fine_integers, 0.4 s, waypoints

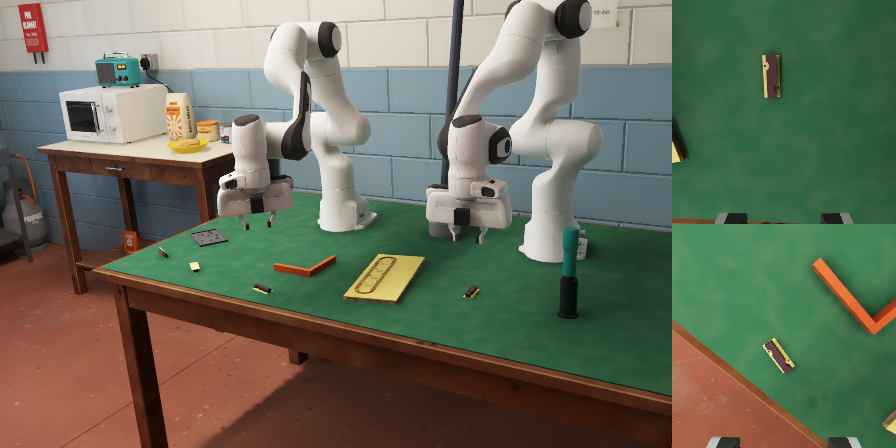R 599 -263 182, 0 0 -100, -70 71 0, 49. L 477 283 177, 0 0 -100, -6 100 0, 41. Camera 1935 900 729, -79 -54 -30, -54 84 -7
59948,-26289,18231,11877,-29055,-33,4900,47717,28310,17680,955,-31382,-41,4100

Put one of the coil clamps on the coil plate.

60772,-25935,14328,15862,-27096,-23,4000,42649,26738,10085,1200,-31368,-49,2899
